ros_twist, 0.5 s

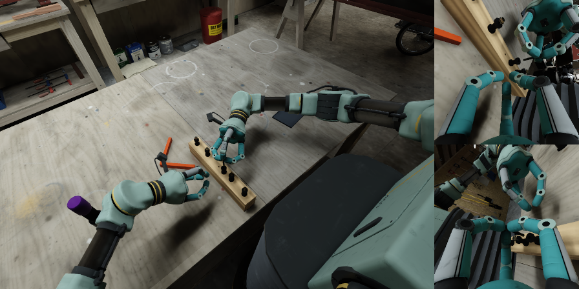R 436 36 134, -54 84 -12, 6 -10 -99, 5, tips 0 -11 132, 9 5 132, -10 4 132. L 443 106 93, 0 -85 -53, 1 -53 85, 12, tips 0 14 146, 12 -7 146, -12 -7 146. Base. Camera 151 245 661, 51 -35 -78, -61 -79 -5

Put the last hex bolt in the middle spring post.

right_twist: {linear: {x: 0.002, y: 0.001, z: -0.019}, angular: {x: 0.00, y: 0.00, z: 0.00}}
right_gripper: {position: 0.000}
right_thumb: {thumb_x: 0.000, thumb_y: 0.000, thumb_z: 0.000}
right_index: {index_x: 0.000, index_y: 0.000, index_z: 0.000}
right_middle: {middle_x: 0.000, middle_y: 0.000, middle_z: 0.000}
left_twist: {linear: {x: 0.000, y: 0.000, z: 0.000}, angular: {x: 0.00, y: 0.00, z: 0.00}}
left_gripper: {position: 0.012}
left_thumb: {thumb_x: 0.000, thumb_y: 0.000, thumb_z: 0.000}
left_index: {index_x: 0.000, index_y: 0.000, index_z: 0.000}
left_middle: {middle_x: 0.000, middle_y: 0.000, middle_z: 0.000}
cmd_vel: {linear: {x: 0.000, y: 0.000}, angular: {z: 0.000}}
